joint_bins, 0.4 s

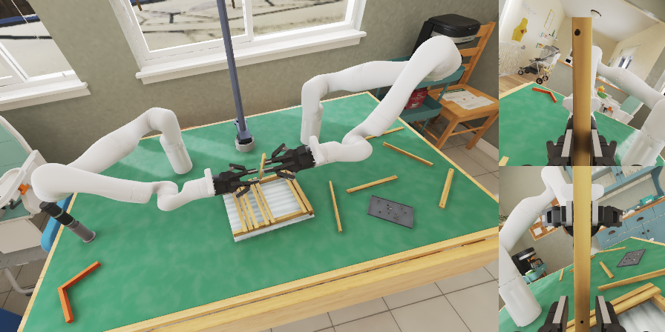R joints -38 82 -49 129 -76 37 -19, 364 -29 166, 0 100 0, 90 0 -43, 27. L joints -32 62 -45 125 -80 52 146, 402 24 244, 0 -100 0, -90 0 43, 15. Camera 908 -95 795, -69 8 -72, 21 97 -10

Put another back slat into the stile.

130 133 126 129 121 126 136 79 128 128 128 128 128 128 128 1
